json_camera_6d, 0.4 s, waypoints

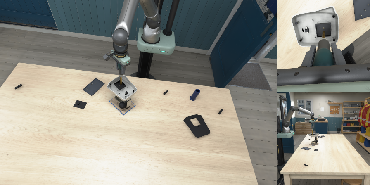R -106 -134 930, -9 56 82, -70 -62 35, 34. Base. Camera 1788, 9 -57 -82
{"arm": {"position": [-0.106, -0.134, 0.930], "rotation": [-0.711, 0.543, -0.446, -0.697, -0.623, 0.353], "gripper": 0.034}, "base": [0.000, 0.000, 0.000]}

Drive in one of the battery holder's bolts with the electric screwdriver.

{"arm": {"position": [-0.106, -0.133, 0.930], "rotation": [-0.711, 0.541, -0.448, -0.697, -0.624, 0.353], "gripper": 0.024}, "base": [0.000, 0.000, 0.000]}
